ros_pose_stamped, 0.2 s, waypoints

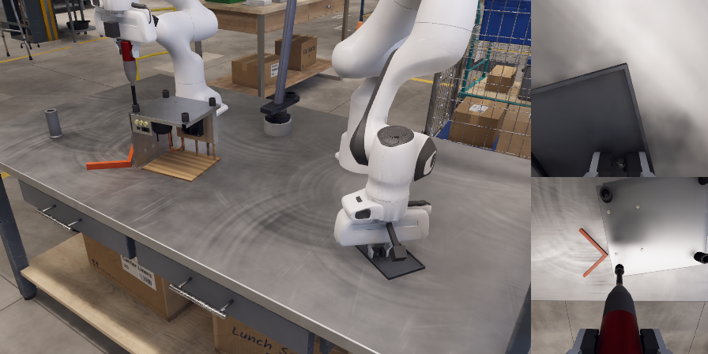R 476 -162 1116, 0 -1 -100, 0 100 -1, 34. L 462 585 775, 0 0 -100, 68 -73 0, 12. Camera 1266 853 1408, -71 -51 -48, -58 81 0
right_pose: {position: {x: 0.4763, y: -0.1623, z: 1.1157}, orientation: {x: 0.001, y: -1.000, z: 0.003, w: 0.000}}
right_gripper: {position: 0.0341}
left_pose: {position: {x: 0.4624, y: 0.5846, z: 0.7751}, orientation: {x: -0.931, y: -0.366, z: -0.002, w: 0.000}}
left_gripper: {position: 0.0117}

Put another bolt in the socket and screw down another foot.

right_pose: {position: {x: 0.4756, y: -0.1628, z: 1.1100}, orientation: {x: 0.001, y: -1.000, z: 0.003, w: 0.001}}
right_gripper: {position: 0.0003}
left_pose: {position: {x: 0.4629, y: 0.5839, z: 0.7761}, orientation: {x: -0.931, y: -0.366, z: -0.002, w: 0.000}}
